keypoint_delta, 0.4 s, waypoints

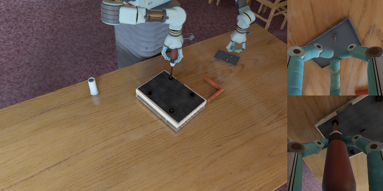R 154 783 898, 1 100 -1, -30 -1 -95, 25, tips 0 -21 145, 24 12 146, -12 6 142. L 587 943 1158, 0 100 0, 82 0 -57, 9, tips 0 12 133, 11 -6 133, -11 -6 133. Base. Camera 1002, 1 77 64, 100 -1 0

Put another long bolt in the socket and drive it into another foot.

R500502500496500486504501513t502522488i468474474m512493492 L500500500496500503504500497t500500500i500500500m500500500 B500500500
